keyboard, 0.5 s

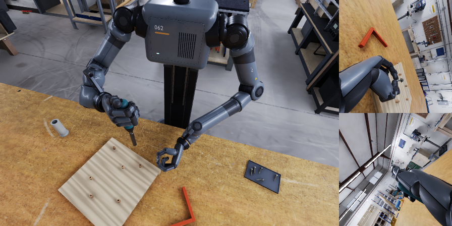R -70 336 316, 97 -22 5, 4 -8 -100, 0, tips 68 94 79, 25 50 88, 6 45 83, -13 42 79. L -45 676 299, -97 -10 -22, -16 -43 89, 0, tips 17 -39 108, 24 -52 109, 6 -44 70, -13 -41 62. Base. Camera 1542, 1 76 65, 100 -2 0

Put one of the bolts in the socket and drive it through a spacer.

L> a72 w7
